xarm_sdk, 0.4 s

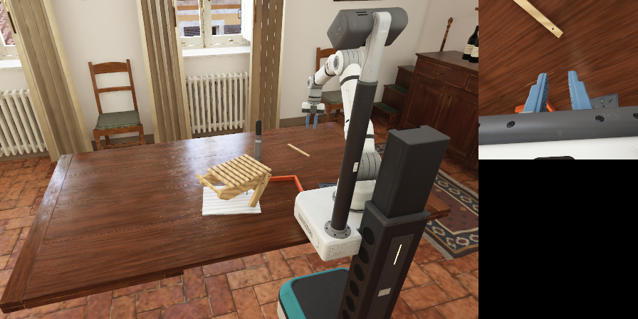R 591 -63 180, -20 9 -98, -42 -91 0, 26. Base. Camera -794 689 874, 84 -22 -50, -25 -97 0
arm.set_servo_cartesian([590.5, -62.7, 179.8, -179.9, 12.7, -24.9])
arm.set_gripper_position(201)
base.move(0.0, 0.0, 0.0)

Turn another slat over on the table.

arm.set_servo_cartesian([587.2, -62.2, 172.5, -179.8, 17.9, -41.7])
